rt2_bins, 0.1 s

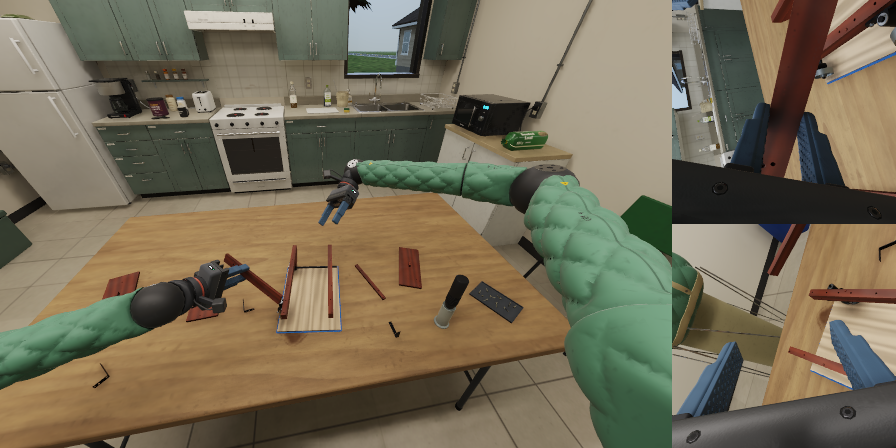R 750 -88 1060, -69 57 -45, 71 43 -55, 75. L 633 175 990, 69 -58 -43, -19 42 -89, 25. Base. Camera 151 -12 1496, 79 -13 -60, -16 -99 0

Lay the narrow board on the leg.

0 128 132 127 127 136 126 81 129 124 132 127 122 127 255 128 128 128
